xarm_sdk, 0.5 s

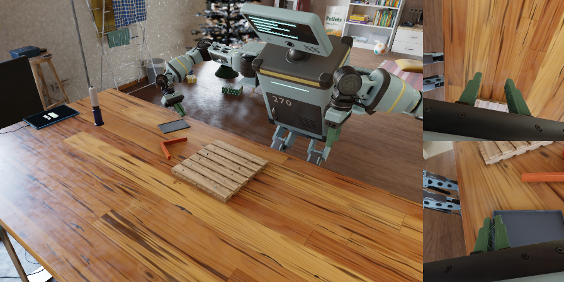R 285 -516 58, 14 80 -58, 98 -17 0, 6. L 432 279 267, -1 0 -100, 100 -4 -1, 41. Base. Camera 1392 498 818, -68 -51 -53, -60 80 1
right.set_servo_cartesian([285.4, -516.2, 57.5, -179.8, -54.3, 79.8])
right.set_gripper_position(47)
left.set_servo_cartesian([431.6, 279.3, 267.1, -179.7, 0.3, 87.8])
left.set_gripper_position(321)
base.move(0.0, 0.0, 0.0)

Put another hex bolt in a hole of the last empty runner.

right.set_servo_cartesian([302.1, -426.4, 73.8, -167.9, -38.9, 67.8])
right.set_gripper_position(1)
left.set_servo_cartesian([431.8, 279.3, 266.8, -179.7, 0.2, 87.8])
base.move(0.1, -0.1, 0.0)
